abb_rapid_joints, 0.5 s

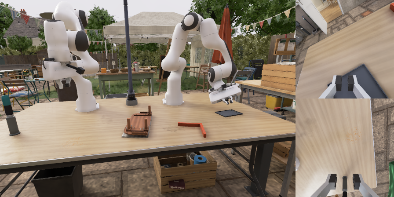R joints 26 -11 -22 140 -5 50 -66, 520 -329 271, 0 0 -100, 96 -28 0, 30. L joints -35 14 -13 153 123 51 -10, 406 629 88, 84 -1 -54, -24 -90 -37, 11. Camera 1301 -38 380, -96 13 -25, 14 99 -3
T_ROB_R: MoveAbsJ [25.9,-11.0,-21.9,139.9,-5.0,50.5,-66.2], vmax, fine, tool0;
T_ROB_R: g_MoveTo 30.3;
T_ROB_L: MoveAbsJ [-35.5,13.6,-12.6,152.6,122.8,51.4,-9.8], vmax, fine, tool0;
T_ROB_L: g_MoveTo 11.1;

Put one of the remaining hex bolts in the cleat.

T_ROB_L: MoveAbsJ [-39.5,14.2,-16.0,155.1,132.2,45.3,4.2], vmax, fine, tool0;
